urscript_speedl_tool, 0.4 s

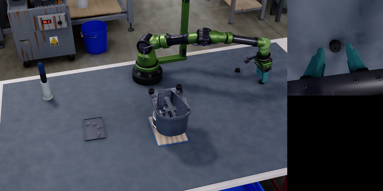R 621 1169 1624, 14 99 4, -25 -1 97, 46. Camera 1209, -1 62 78, 100 2 0

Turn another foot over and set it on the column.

speedl(in_tool([0.008, 0.001, 0.046, 0.02, 0.00, -0.01]), a=5)
rq_move(141)
